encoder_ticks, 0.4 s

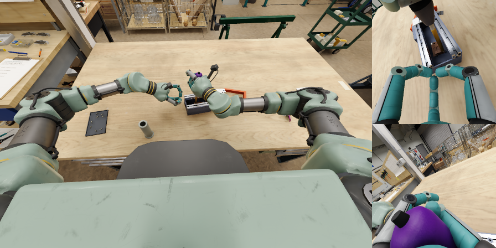R joints 66 39 -97 119 -14 -64 -89, 580 -35 191, 86 50 -4, 19 -40 -90, 11, tips 0 2 136, -13 -8 57, 19 -13 85. L joints 68 35 -89 90 -78 40 -146, 537 3 69, 10 -81 -58, -98 -17 7, 8, tips 0 12 133, 10 -6 133, -10 -6 132. Torso joints 323. Base. Camera 93 -3 580, 49 -2 -87, -5 -100 0
2804,2487,941,3406,1888,1324,1037,11,0,2,136,-13,-8,57,19,-13,85,2826,2449,1039,3070,1158,2504,381,8,0,12,133,10,-6,133,-10,-6,132,323,0,0,2048

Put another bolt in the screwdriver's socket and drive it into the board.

2805,2490,940,3411,1895,1322,1034,0,0,5,136,15,13,21,-21,0,22,2826,2449,1039,3070,1157,2503,382,7,0,11,133,10,-5,133,-10,-6,132,323,0,0,2048
